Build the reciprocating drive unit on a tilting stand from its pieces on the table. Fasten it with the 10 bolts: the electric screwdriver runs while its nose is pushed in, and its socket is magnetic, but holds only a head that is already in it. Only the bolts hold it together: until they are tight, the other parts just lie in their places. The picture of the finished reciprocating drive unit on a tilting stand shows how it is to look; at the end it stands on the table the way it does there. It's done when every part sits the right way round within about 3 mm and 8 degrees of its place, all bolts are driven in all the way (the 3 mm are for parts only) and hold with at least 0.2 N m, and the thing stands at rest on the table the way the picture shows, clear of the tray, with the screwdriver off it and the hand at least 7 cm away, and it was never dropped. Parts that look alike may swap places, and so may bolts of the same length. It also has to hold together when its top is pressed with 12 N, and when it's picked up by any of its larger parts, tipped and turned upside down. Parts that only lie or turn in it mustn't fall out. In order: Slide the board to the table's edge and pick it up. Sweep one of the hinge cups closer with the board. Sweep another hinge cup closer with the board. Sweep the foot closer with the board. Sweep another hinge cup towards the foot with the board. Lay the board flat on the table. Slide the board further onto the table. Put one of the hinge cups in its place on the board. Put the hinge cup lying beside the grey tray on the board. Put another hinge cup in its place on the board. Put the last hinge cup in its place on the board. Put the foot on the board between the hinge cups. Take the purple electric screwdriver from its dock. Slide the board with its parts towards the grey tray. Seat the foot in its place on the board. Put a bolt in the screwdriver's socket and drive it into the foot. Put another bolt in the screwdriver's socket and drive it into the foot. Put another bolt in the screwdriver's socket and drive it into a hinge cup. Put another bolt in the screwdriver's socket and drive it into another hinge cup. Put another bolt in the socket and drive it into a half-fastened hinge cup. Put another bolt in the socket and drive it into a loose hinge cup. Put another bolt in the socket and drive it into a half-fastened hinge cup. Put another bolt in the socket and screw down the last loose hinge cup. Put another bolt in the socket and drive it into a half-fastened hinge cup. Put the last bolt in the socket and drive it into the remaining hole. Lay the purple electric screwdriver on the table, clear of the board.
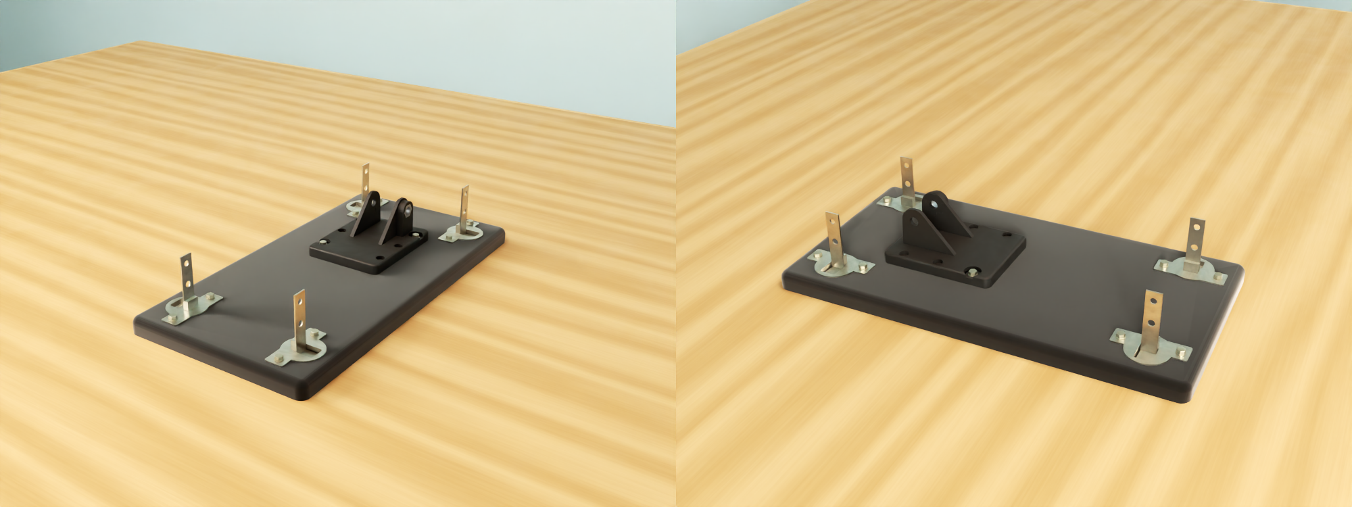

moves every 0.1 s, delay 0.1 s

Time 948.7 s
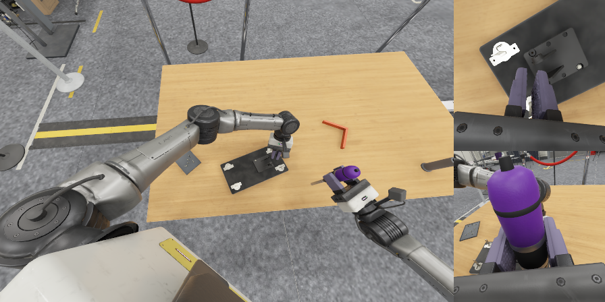C569 R583618279451502587587499549036e625573173 L557669309496590456404509527011e481608316 E534568

hold
hold
hold
hold
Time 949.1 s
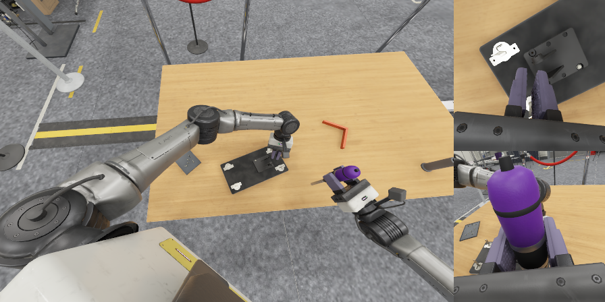C569 R583618279451502587587499549036e625573173 L557669309496590456404509527011e481608316 E534568

hold
hold
hold
hold
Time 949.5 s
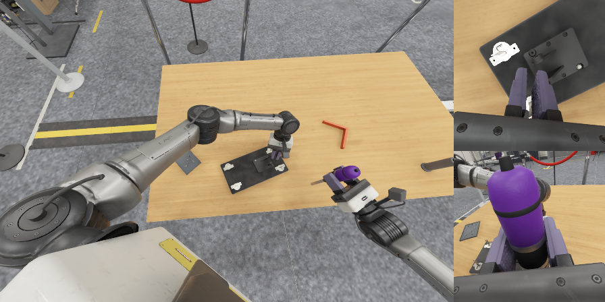C569 R583618279451502587587499549036e625573173 L557669309496590456404509527011e481608316 E534568

hold
hold
hold
hold
R499499501 L500499501
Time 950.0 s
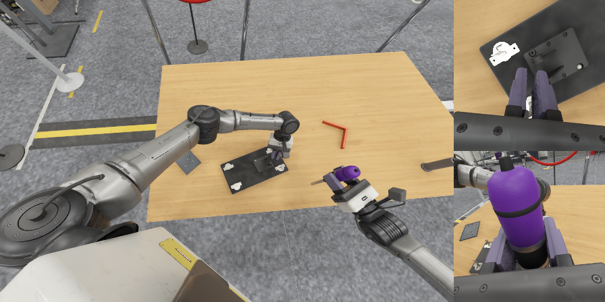C569 R583618279451502587587499549036e625573173 L557669309496590456404509527011e481608316 E534568

R494499503500499500500 L500496501
R486498507 L499492501
R476498512500498500500 L497488501500499500500
R466499516500497500500 L492487502499496499500
